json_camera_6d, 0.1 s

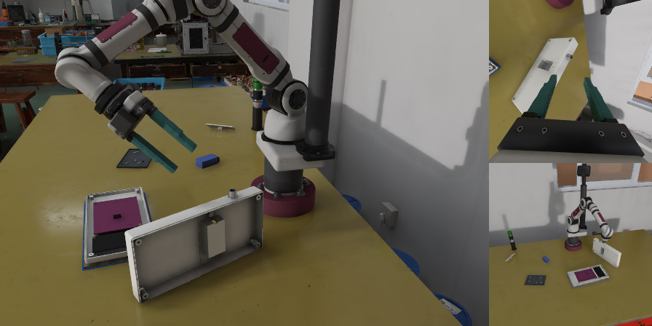R -122 -13 781, 75 64 17, 63 -60 -49, 54. Camera 1303, 0 -91 -41
{"arm": {"position": [-0.122, -0.013, 0.781], "rotation": [0.210, -0.474, 0.855, 0.629, -0.604, -0.489], "gripper": 0.054}}

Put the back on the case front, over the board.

{"arm": {"position": [-0.124, 0.009, 0.815], "rotation": [0.424, -0.367, 0.828, 0.426, -0.726, -0.540], "gripper": 0.054}}
